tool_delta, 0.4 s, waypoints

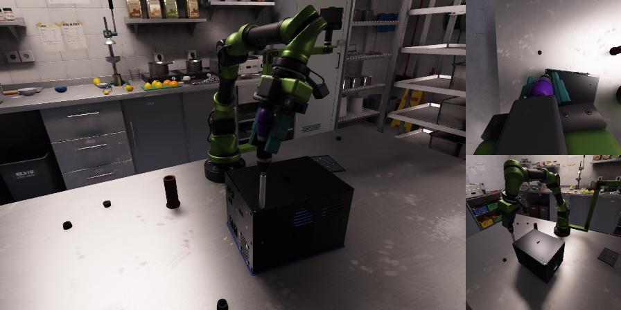R 54 192 466, -35 90 -26, -58 1 81, 35. Camera 524, -1 42 91, 100 3 0

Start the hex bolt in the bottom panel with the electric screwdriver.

R500499500500499500465
